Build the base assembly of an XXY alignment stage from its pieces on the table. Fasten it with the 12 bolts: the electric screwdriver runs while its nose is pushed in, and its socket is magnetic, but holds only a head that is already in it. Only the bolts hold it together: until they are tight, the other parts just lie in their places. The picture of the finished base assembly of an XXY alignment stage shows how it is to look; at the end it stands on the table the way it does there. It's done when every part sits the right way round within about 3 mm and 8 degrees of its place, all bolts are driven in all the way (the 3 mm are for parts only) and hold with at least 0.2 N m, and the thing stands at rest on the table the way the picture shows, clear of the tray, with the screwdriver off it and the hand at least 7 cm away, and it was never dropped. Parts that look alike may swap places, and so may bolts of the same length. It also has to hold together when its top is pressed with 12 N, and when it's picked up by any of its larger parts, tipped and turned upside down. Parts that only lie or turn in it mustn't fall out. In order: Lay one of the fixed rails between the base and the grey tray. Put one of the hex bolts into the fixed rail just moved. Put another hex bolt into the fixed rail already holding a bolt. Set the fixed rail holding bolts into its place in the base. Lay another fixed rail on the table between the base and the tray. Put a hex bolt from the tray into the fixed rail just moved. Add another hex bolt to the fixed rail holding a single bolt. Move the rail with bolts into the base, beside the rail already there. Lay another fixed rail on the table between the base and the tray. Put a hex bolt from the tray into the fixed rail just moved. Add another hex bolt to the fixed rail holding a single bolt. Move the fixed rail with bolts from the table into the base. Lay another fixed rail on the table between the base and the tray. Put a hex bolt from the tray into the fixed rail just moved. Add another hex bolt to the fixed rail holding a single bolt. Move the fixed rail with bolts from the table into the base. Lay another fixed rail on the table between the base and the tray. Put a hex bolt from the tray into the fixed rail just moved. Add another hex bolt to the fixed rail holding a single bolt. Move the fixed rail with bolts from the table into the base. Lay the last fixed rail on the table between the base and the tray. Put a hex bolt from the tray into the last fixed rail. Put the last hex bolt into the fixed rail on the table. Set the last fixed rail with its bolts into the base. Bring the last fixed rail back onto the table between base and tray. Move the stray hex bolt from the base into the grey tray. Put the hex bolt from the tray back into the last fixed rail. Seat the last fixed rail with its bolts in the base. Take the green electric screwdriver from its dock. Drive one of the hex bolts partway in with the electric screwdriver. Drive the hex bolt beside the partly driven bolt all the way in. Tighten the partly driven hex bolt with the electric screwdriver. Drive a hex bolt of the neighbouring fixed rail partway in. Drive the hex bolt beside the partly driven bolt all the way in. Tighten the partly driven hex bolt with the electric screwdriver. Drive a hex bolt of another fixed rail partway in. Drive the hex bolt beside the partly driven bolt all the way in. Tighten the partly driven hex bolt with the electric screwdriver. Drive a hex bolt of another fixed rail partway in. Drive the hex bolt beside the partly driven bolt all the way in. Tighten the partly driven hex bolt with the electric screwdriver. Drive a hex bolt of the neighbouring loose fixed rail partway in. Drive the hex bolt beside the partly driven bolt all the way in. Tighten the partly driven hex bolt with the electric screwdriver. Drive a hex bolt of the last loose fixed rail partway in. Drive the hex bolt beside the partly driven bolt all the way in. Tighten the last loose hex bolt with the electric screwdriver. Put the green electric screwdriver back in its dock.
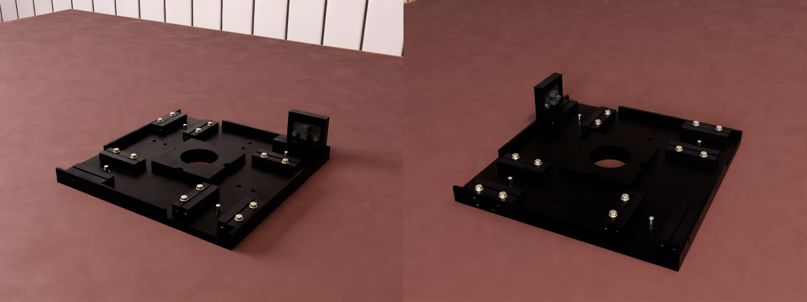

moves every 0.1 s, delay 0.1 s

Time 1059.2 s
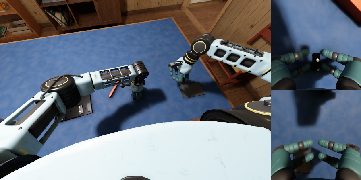C564 R551627333477597493469500595009t519487609i519513609m481513609r481487609e613559279 L494651320489599498478499598026t519521609i519479609m481479609r481521609e435579286

hold
Lt500495500i500505500m500505500r500495500
hold
Lt500495500i500505500m500505500r500495500
Lt500495500i500505500m500505500r500495500
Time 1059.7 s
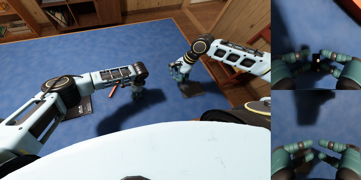C564 R551627333477597493469500595009t519487609i519513609m481513609r481487609e613559279 L494651320489599498478499598018t519517609i519483609m481482609r481517609e435579286

Lt500495500i500505500m500505500r500495500
Lt500495500i500505500m500505500r500495500
Lt500495500i500505500m500505500r500500499
Lt500495500i500505500m500499500r500501500
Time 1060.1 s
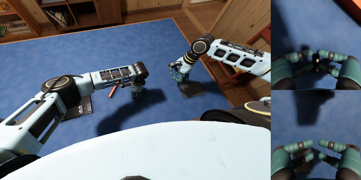C564 R551627333477597493469500595009t519487609i519513609m481513609r481487609e613559279 L494651320489599498478499598007t519511609i519488609m481487609r481513610e435579286

Lt500495500i500505500m500499500
Lt500495500i500505500
Lt500500499i500501500m500501500r500499500
Lt500498498i500503497m500505498r500495497
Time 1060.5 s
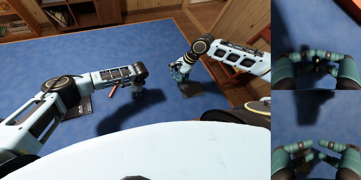C564 R551627333477597493469500595009t519487609i519513609m481513609r481487609e613559279 L494651320489599498478499598000t519506610i519493610m481487609r481514609e435579286

Lt500495496i500507494m500509495r500490495
Lt500496498i500505497m500506497r500494497
Lt500497498i500505497m500506497r500494497
Lm500507496r500493496
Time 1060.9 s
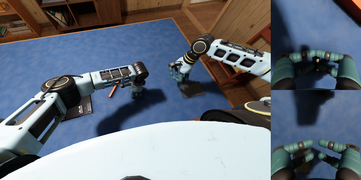C564 R551627333477597493469500595009t519487609i519513609m481513609r481487609e613559279 L494651320489599498478499598000t519505608i519494608m481489609r481512609e435579286

Lt500497498i500506496m500508496
Lt500496497i500506495m500508495r500492495
Li500507495m500509494
L499501499m500510494r500491494
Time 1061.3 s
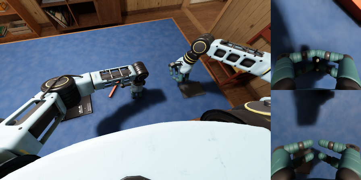C564 R551627333477597493469500595009t519487609i519513609m481513609r481487609e613559279 L494651320489599498478499598000t519505608i519494608m481489609r481512609e435579286

Lt500495496i500508494m500510493r500490493
Lm500511493
Li500509493m500511492r500489492
Lt500494496m500512492
Lt500494495i500510492m500512491r500488491
L499500499
L499499499
L499496499
L499493499
L499488499500499500500
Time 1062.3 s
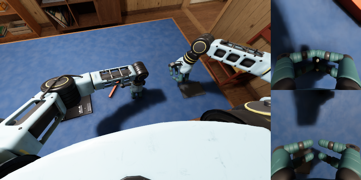C564 R551627333477597493469500595009t519487609i519513609m481513609r481487609e613559279 L494651320489599498478499598000t519505608i519494608m481489609r481512609e435579286

L498483499500497500500
L495479499500494500500
L492477499500491500500
L487476499500486500500e486490504
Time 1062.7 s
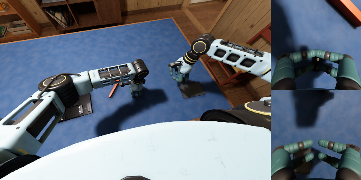C564 R551627333477597493469500595009t519487609i519513609m481513609r481487609e613559279 L494646320489599498475499597000t519505608i519494608m481489609r481512609e433577287

L483476499500482500500
L477477499499477500500
L473481499499473500500
L470485499499470500500
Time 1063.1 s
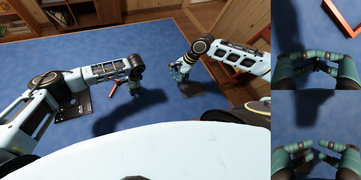C564 R551626333477597493469500595009t519487609i519513609m481513609r481487609e613559279 L488639320490599496456499590000t519505608i519494608m481489609r481512609e426575288

L469490499500469500500
L468494500500468500500
L468497500500468500500
L469498499499468500500
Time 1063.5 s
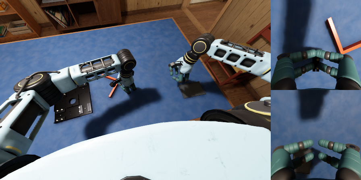C564 R551626333477597493469500595009t519487609i519513609m481513609r481487609e614559279 L481636320492599493433500574000t519505608i519494608m481489609r481512609e419575286

L469498499499468501500
L469499498499468501500
L468500498500468501500
L468500497500468500500
